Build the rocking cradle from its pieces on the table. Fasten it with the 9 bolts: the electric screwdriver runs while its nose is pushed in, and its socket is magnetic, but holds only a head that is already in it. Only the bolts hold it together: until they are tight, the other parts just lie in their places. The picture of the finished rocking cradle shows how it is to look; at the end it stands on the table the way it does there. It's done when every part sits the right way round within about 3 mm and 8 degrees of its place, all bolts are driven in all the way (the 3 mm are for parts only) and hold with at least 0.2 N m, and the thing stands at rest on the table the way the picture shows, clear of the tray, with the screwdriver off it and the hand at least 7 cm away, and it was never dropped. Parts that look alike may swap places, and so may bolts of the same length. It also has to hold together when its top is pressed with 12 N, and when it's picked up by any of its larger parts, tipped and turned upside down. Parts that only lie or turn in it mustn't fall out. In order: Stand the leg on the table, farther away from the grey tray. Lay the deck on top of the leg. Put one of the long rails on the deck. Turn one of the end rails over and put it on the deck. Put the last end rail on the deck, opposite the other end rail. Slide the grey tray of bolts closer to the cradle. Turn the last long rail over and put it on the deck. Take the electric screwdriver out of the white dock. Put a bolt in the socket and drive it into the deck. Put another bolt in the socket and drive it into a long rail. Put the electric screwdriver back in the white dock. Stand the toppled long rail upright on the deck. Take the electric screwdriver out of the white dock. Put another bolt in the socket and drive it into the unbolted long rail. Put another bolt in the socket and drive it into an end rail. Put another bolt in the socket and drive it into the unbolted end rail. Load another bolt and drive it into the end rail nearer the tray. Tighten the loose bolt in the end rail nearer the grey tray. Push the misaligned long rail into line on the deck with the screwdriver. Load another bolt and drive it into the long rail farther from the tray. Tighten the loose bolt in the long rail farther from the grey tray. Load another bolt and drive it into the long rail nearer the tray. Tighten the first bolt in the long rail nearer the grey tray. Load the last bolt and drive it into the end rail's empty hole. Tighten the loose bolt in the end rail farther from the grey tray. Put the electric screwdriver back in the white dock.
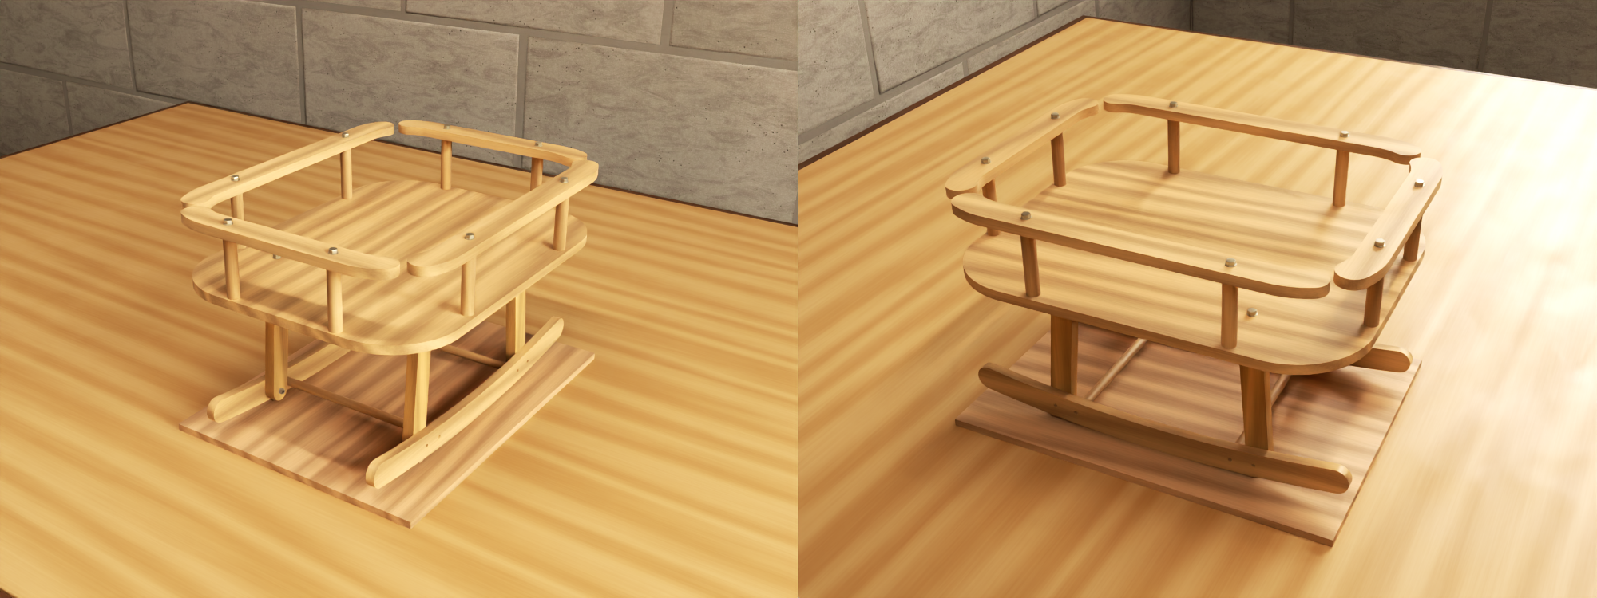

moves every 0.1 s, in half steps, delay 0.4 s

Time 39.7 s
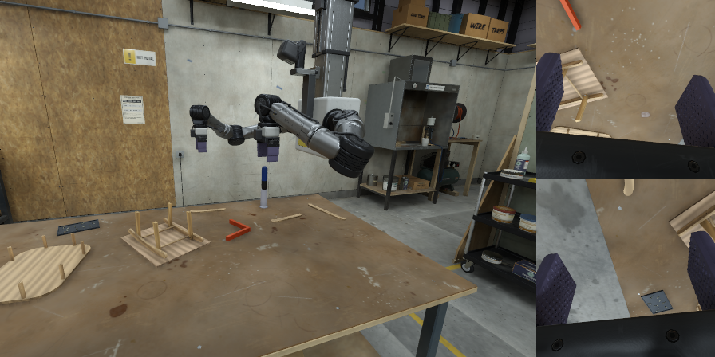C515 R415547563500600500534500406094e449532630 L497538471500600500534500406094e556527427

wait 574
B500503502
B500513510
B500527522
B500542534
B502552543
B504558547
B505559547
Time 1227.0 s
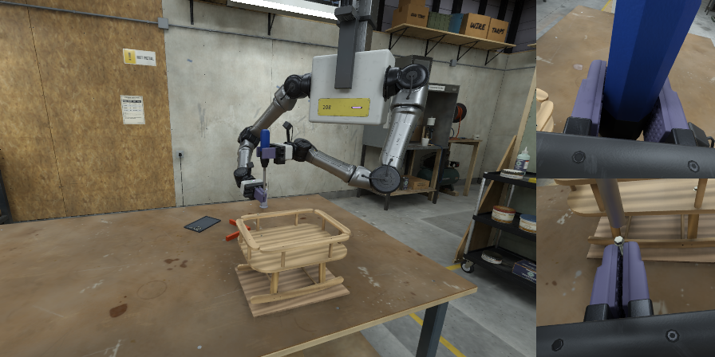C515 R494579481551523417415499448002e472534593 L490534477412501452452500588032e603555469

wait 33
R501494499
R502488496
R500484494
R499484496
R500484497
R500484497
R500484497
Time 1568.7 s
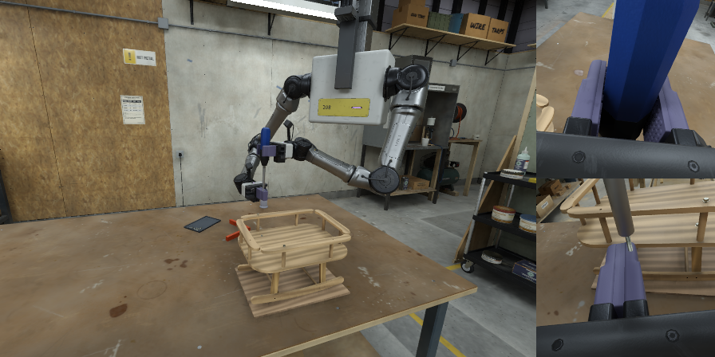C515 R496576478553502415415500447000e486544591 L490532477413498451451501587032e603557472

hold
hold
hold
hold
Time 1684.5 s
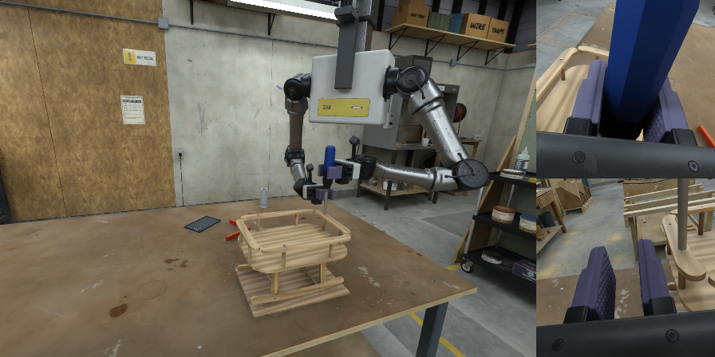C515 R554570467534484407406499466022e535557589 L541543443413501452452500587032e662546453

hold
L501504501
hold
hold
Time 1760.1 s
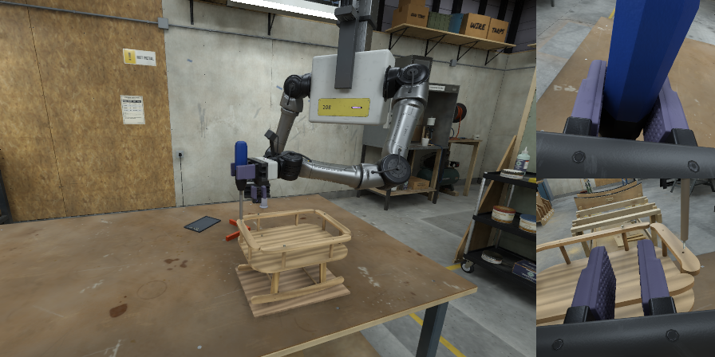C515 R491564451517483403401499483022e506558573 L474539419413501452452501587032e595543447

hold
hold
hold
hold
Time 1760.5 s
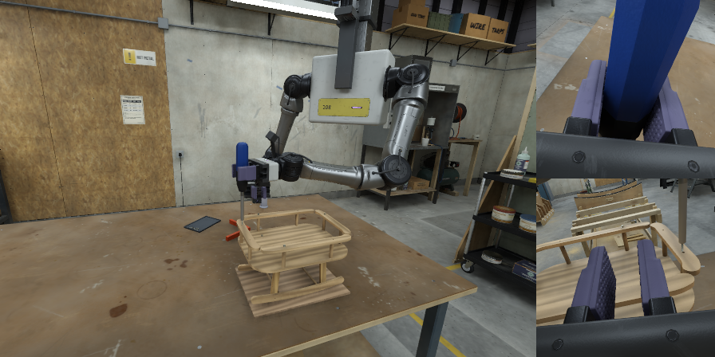C515 R491564451517483403401500483022e506558573 L474539419413501452452501587032e596544447

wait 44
L500500500
L500502500
hold
L497502500
L499500499
L501500499
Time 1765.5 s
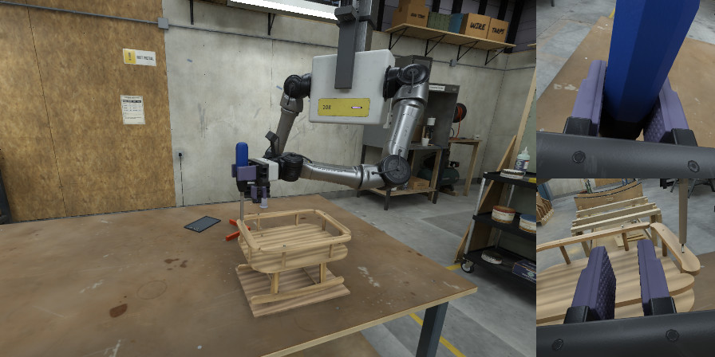C515 R491564451517483403401499483022e506558573 L474539419413501452452501587032e596544447

hold
L501500501
hold
hold
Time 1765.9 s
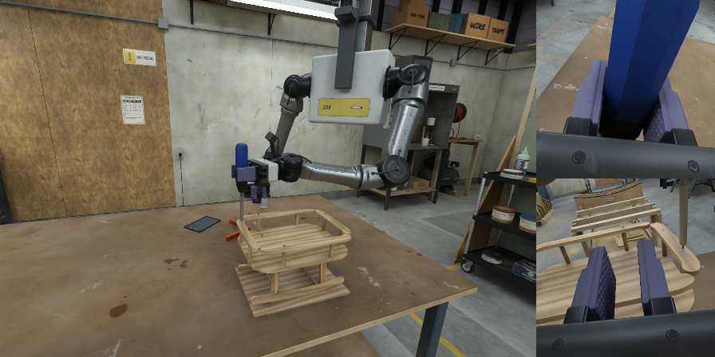C515 R491564451517483403401499483022e506558573 L474540419413501452452501587032e596544448

L501500499
L501502499
hold
L499500499
hold
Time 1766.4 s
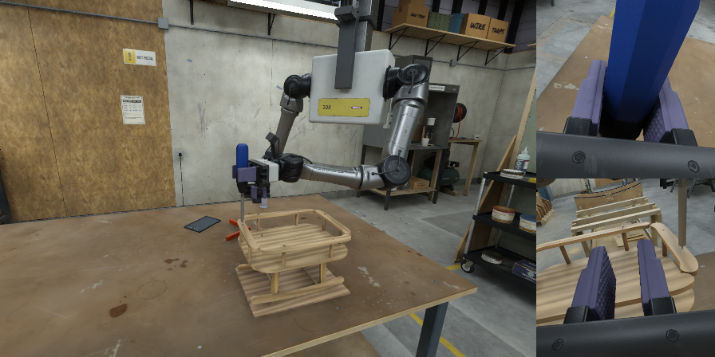C515 R491564451517483403401499483022e506558573 L474540420413501452452501587032e596544448

hold
hold
hold
hold
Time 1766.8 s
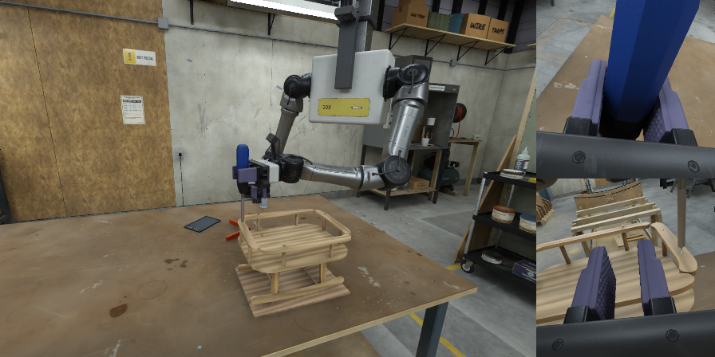C515 R491564451517483403401499483022e506558573 L475541419413501452452501588032e596544448

hold
hold
hold
hold
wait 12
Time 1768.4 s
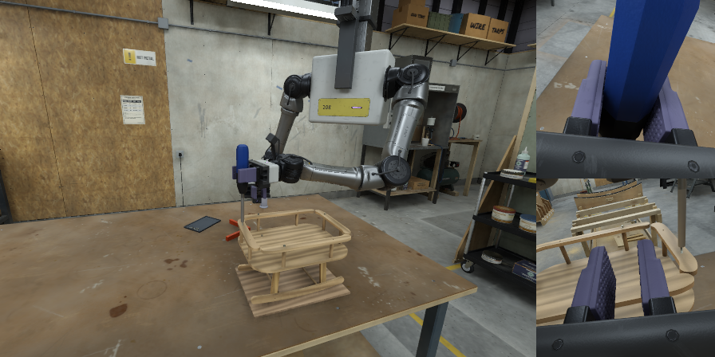C515 R491564451517483403401499483022e506558573 L474541419413501452452501587032e596544448

hold
hold
hold
hold
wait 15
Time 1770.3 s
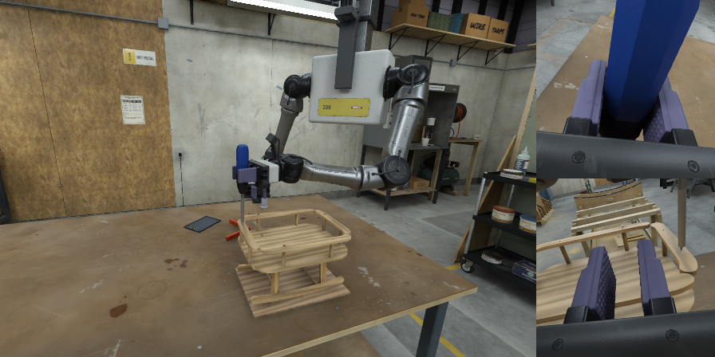C515 R491564451517483403401499483022e506558573 L474541419413501452452501587032e596544448

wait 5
L500500500
L497502500
L496504501
L497504500
hold
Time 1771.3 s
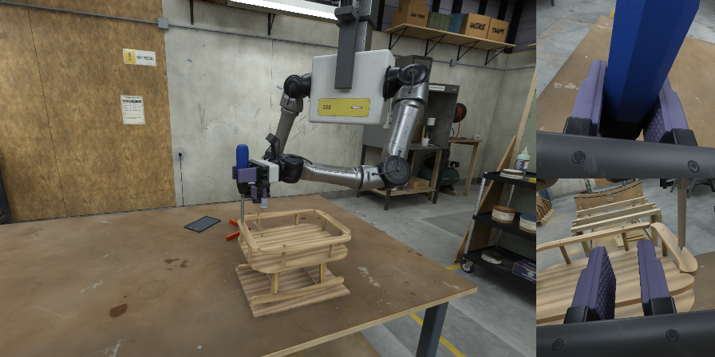C515 R491564451517483403401499483022e506558573 L474541419413501452452501587032e596544448

L500500500
L500500500
hold
L499500501
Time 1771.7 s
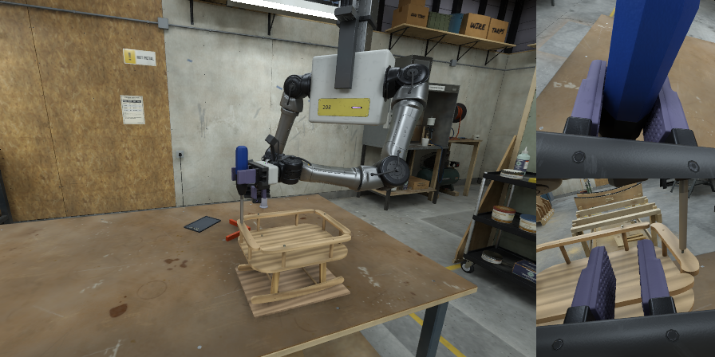C515 R491564451517483403401499483022e506558573 L474542419413501451451501587032e596544449

hold
L499500499
L497502497
L500502497
hold
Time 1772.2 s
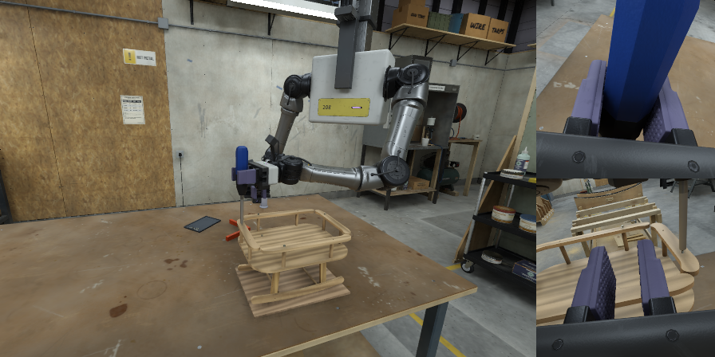C515 R491564451517483403401499483022e506558573 L474542419413501452452501587032e596545449

L503500503
hold
hold
L500500500501500499500
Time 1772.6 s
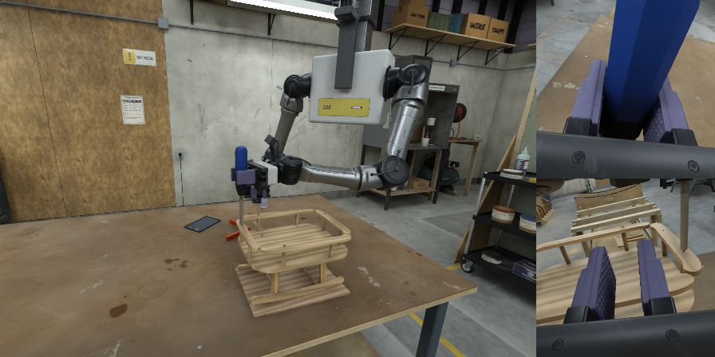C515 R491564451517483403401499483022e506558573 L474542419413501452452500587032e595544449

hold
hold
hold
hold
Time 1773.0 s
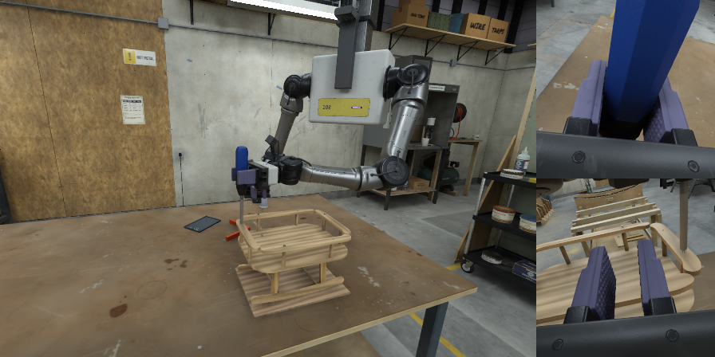C515 R491564451517483403401499483022e506558573 L474542419413500452452501587032e596545449

hold
hold
hold
hold
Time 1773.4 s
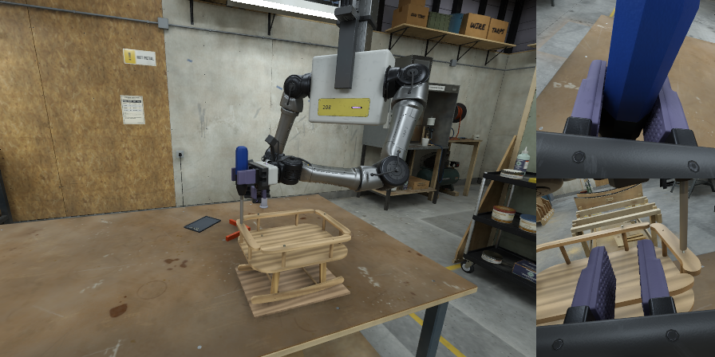C515 R491564451517483403401499483022e506558573 L474542419413501451451501587032e596545449

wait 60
L500502500
L499502499
L499504499
hold
hold
hold
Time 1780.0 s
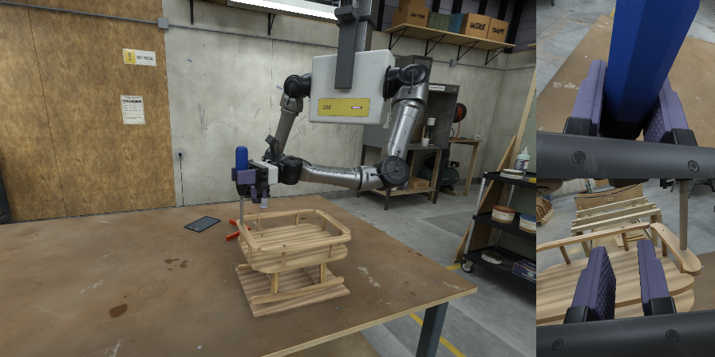C515 R491564451517483403401499483022e506558573 L474542419413501452452501587032e596545449

hold
hold
hold
hold
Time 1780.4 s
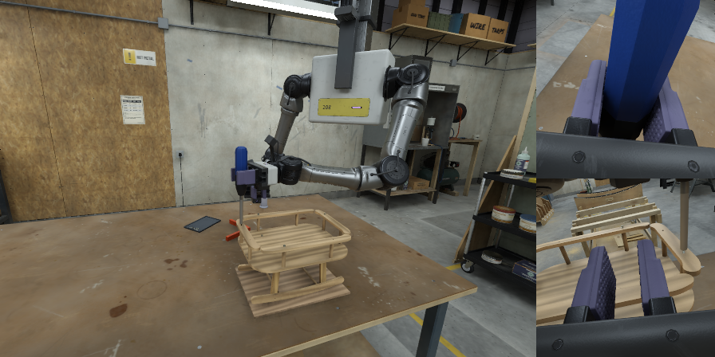C515 R491564451517483403401499483022e506558573 L474542419413501452452501587032e595544449

hold
hold
hold
hold
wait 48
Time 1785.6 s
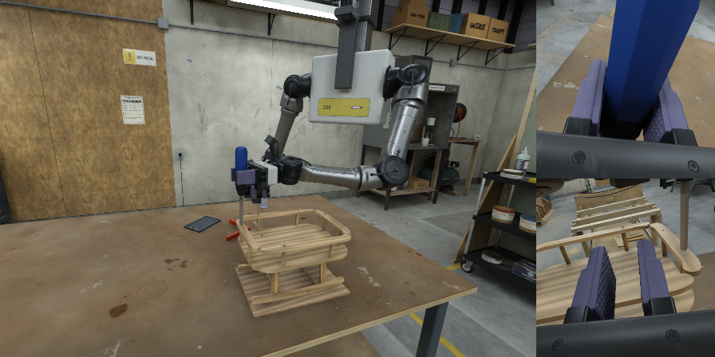C515 R491564451517483403401499483022e506558573 L474542419413501452452500587032e595544449

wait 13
L500504500
L501506501
L501508501
L501508501
hold
L500506503
hold
hold
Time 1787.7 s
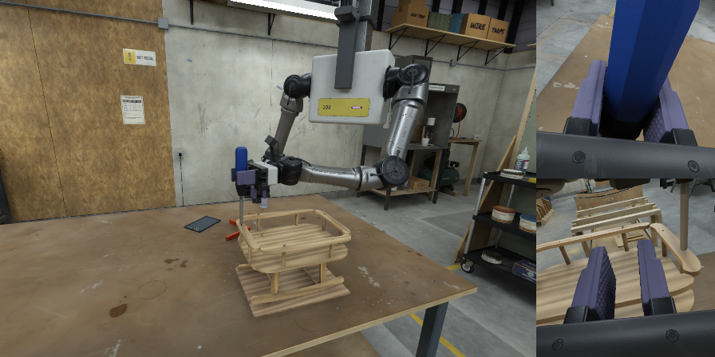C515 R491564451517483403401499483022e506558573 L474543419413501452452501587032e595545449

hold
hold
hold
hold
